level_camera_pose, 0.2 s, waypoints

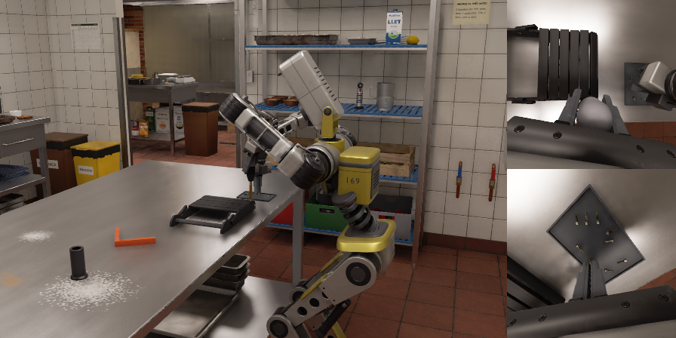R 13 615 2098, -2 100 -5, 77 5 63, 2. L -22 481 1948, -36 91 23, 55 1 83, 34. Base. Camera 653, 0 24 97, 100 1 0
R503654775498600495577505563002 L495620737464591523555501583034 B500500500

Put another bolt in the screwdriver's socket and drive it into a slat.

R500650772489598482556520581000 L495620737464591523555501583024
